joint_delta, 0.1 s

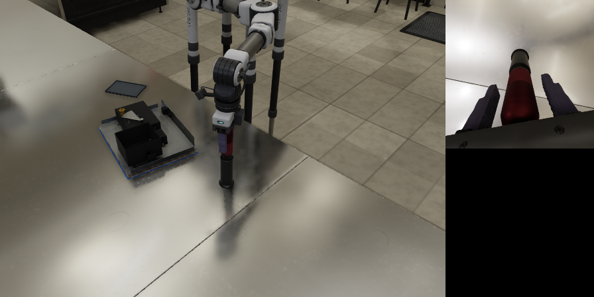R joints -77 93 92 66 86 89 84, 704 441 169, 0 -1 -100, -96 -29 0, 60. Torso joints 662. Base. Camera 1404 923 856, -62 -44 -64, -58 82 0

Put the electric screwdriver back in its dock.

R500505497500497505500500
